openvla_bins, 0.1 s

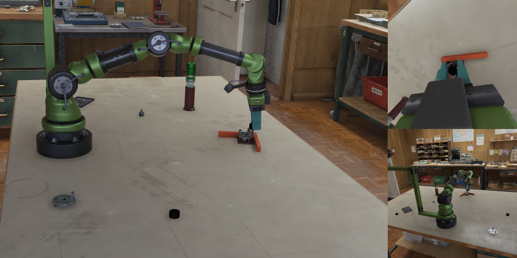R 209 -18 1740, 7 87 49, 0 49 -87, 25. Camera 633, 5 -94 -34

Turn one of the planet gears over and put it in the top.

128 129 128 129 129 127 0
